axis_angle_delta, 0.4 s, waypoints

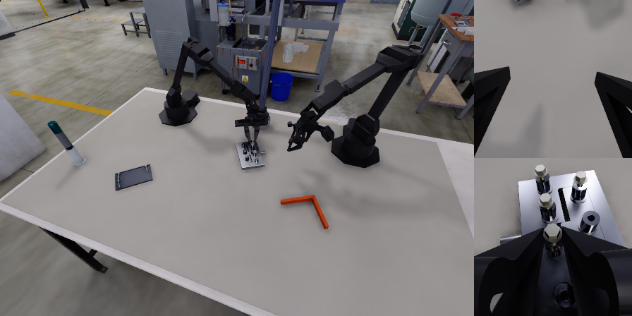R 211 18 56, 71 30 -63, 39 -92 0, 13. L 238 192 113, 1 -32 -95, -100 0 -1, 66. Camera 967 231 738, -66 -25 -71, -34 94 -2

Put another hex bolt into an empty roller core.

right position: 0.0 0.0 -0.6; rotation: -0.96 -0.19 -0.21 0.4; gripper: 0.9
